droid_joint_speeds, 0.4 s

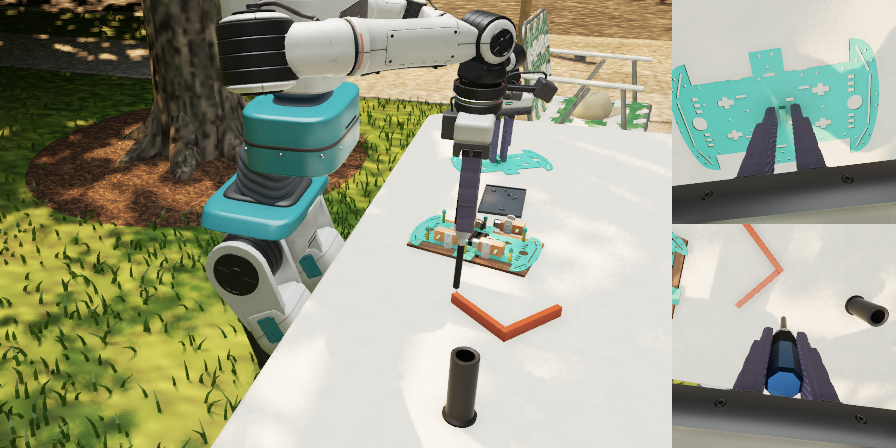R joints 128 66 -123 113 -75 87 42, 400 -332 222, -1 -1 -100, 0 -100 1, 28. L joints 61 72 -79 95 -100 75 -40, 421 434 19, -1 0 -100, -89 -46 1, 18. Torso joints 348. Base. Camera 451 -1186 658, -25 85 -47, 96 27 -1

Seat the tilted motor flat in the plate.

[0.00, 0.00, 0.00, 0.00, 0.00, 0.00, 0.00, 0.86, 0.12, 0.08, 0.09, 0.11, 0.07, 0.21, 0.01, 0.86, 0.000, 0.000, 0.000, 0.000]
